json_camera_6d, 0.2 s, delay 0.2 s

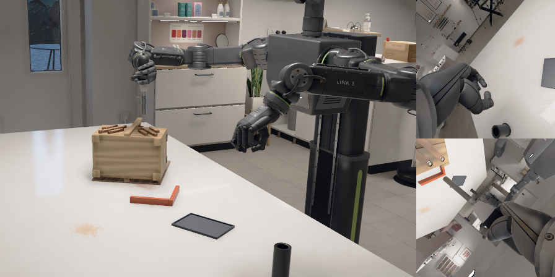R -227 -187 1719, -41 41 -82, 91 29 -31, 0, tips 14 39 102, 18 47 104, 5 28 97, -11 39 103, -24 40 91. L 95 34 1239, -4 97 26, 95 -4 31, 4, tips 14 -28 90, 15 -51 92, 5 -37 62, -8 -34 56, -18 -33 50. Base. Camera 622, 4 -97 -26
{"right": {"position": [-0.227, -0.187, 1.719], "rotation": [-0.110, 0.866, 0.488, 0.906, 0.290, -0.310], "gripper": 0.000, "thumb": [0.014, 0.039, 0.102], "index": [0.018, 0.047, 0.104], "middle": [0.005, 0.028, 0.097], "ring": [-0.011, 0.039, 0.103], "little": [-0.024, 0.040, 0.091]}, "left": {"position": [0.095, 0.034, 1.239], "rotation": [-0.315, -0.256, 0.914, 0.948, -0.043, 0.315], "gripper": 0.004, "thumb": [0.014, -0.028, 0.090], "index": [0.015, -0.051, 0.092], "middle": [0.005, -0.037, 0.062], "ring": [-0.008, -0.034, 0.056], "little": [-0.018, -0.033, 0.050]}, "base": [0.000, 0.000, 0.000]}

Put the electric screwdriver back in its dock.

{"right": {"position": [-0.226, -0.188, 1.718], "rotation": [-0.110, 0.864, 0.492, 0.905, 0.291, -0.309], "gripper": 0.000, "thumb": [0.012, 0.050, 0.098], "index": [0.017, 0.038, 0.101], "middle": [0.005, 0.028, 0.097], "ring": [-0.011, 0.039, 0.103], "little": [-0.023, 0.038, 0.090]}, "left": {"position": [0.096, 0.035, 1.238], "rotation": [-0.315, -0.256, 0.914, 0.948, -0.042, 0.315], "gripper": 0.004, "thumb": [0.014, -0.027, 0.090], "index": [0.015, -0.052, 0.092], "middle": [0.005, -0.036, 0.062], "ring": [-0.008, -0.034, 0.056], "little": [-0.017, -0.032, 0.050]}, "base": [-0.028, 0.113, 0.000]}
